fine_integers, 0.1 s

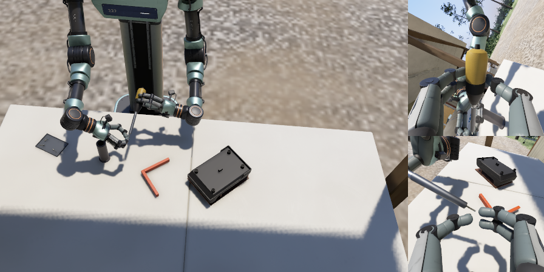R 589 36 881, -3 86 -51, 97 15 20, 9, tips 0 -14 130, 12 12 130, -12 12 131. L 428 72 942, -10 -98 20, -35 -15 -92, 30, tips 0 23 144, 12 -24 146, -12 -24 146. Base. Camera 1479 285 2164, -59 4 -81, -3 100 7
58891,3639,88093,-13909,-18231,-10051,875,0,-1376,12956,1152,1216,13041,-1152,1203,13098,42760,7182,94239,2167,-17851,21462,3020,0,2332,14425,1151,-2393,14570,-1151,-2402,14609,0,0,0

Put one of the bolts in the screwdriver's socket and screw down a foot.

59083,2225,88457,-13165,-19434,-10318,922,0,-1420,12980,1151,1278,13071,-1151,1193,13087,42986,8515,94970,2767,-17466,21625,1513,0,-54,13358,1151,-574,13974,-1152,-605,13999,-3,-11,-1
